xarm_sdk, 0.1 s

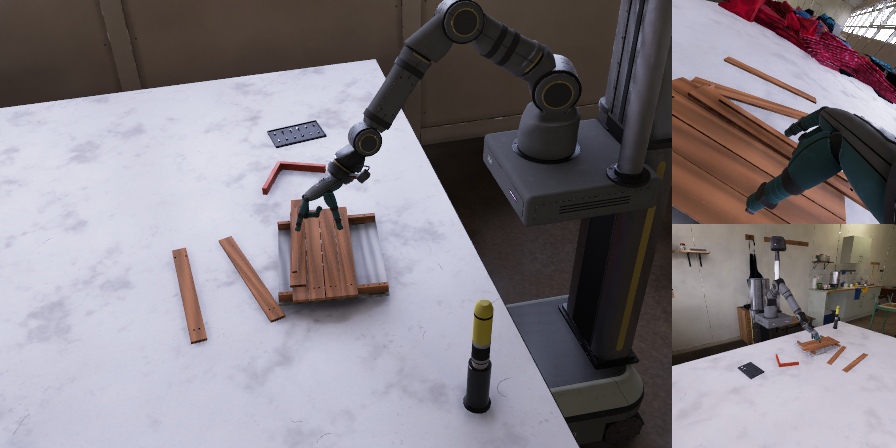R 609 80 829, 9 33 -94, 99 -11 6, 55, tips 13 -7 104, 13 85 105, 6 37 62. Base. Camera 727 1394 1802, -10 -80 -59, -98 17 -6
arm.set_servo_cartesian([608.5, 79.6, 828.6, 176.6, -19.5, 84.6])
arm.set_gripper_position(582)
arm.move_thumb(12.8, -6.9, 104.3)
arm.move_index(13.2, 84.9, 105.0)
arm.move_middle(5.6, 36.9, 62.0)
base.move(0.0, 0.0, 0.0)

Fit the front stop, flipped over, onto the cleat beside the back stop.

arm.set_servo_cartesian([613.7, 49.4, 832.0, 180.6, -17.3, 80.8])
arm.set_gripper_position(409)
arm.move_thumb(12.8, 6.1, 104.3)
arm.move_index(13.2, 73.9, 105.0)
arm.move_middle(5.6, 36.9, 62.1)
base.move(-0.1, -0.1, 0.0)
